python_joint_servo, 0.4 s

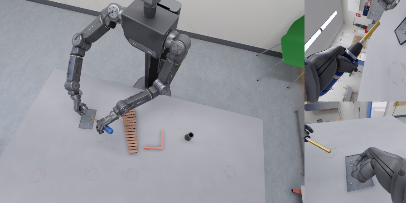R joints 46 39 -66 70 87 -33 29, 594 -156 76, -14 66 -74, 98 -1 -19, 0, tips 14 34 90, 16 45 91, 6 37 55, -9 36 49, -18 34 45. L joints 19 0 -25 82 -18 -26 -7, 643 36 136, 71 15 -69, -62 60 -51, 0, tips 14 -47 100, 18 -60 104, 4 -34 102, -10 -52 102, -23 -54 92. Torso joints 780. Base. Camera 698 382 1137, -36 -17 -92, -53 85 5
right.servo_j([0.805, 0.688, -1.144, 1.219, 1.520, -0.571, 0.503])
right.gripper.move(0.000)
right.move_thumb(0.014, 0.034, 0.090)
right.move_index(0.016, 0.045, 0.091)
right.move_middle(0.006, 0.037, 0.055)
right.move_ring(-0.009, 0.036, 0.049)
right.move_little(-0.018, 0.034, 0.045)
left.servo_j([0.326, -0.003, -0.437, 1.435, -0.307, -0.451, -0.122])
left.gripper.move(0.000)
left.move_thumb(0.014, -0.047, 0.100)
left.move_index(0.018, -0.060, 0.104)
left.move_middle(0.004, -0.034, 0.102)
left.move_ring(-0.010, -0.052, 0.102)
left.move_little(-0.023, -0.054, 0.092)
torso.move(0.780)
base.move(0.000, 0.000, 0.000)

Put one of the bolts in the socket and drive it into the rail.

right.servo_j([0.805, 0.689, -1.144, 1.221, 1.520, -0.570, 0.503])
right.move_thumb(0.015, 0.037, 0.089)
right.move_index(0.016, 0.042, 0.090)
right.move_little(-0.017, 0.034, 0.045)
left.servo_j([0.320, -0.108, -0.449, 1.298, -0.526, -0.370, 0.072])
left.move_thumb(0.014, -0.057, 0.095)
left.move_index(0.018, -0.058, 0.104)
left.move_middle(0.004, -0.029, 0.099)
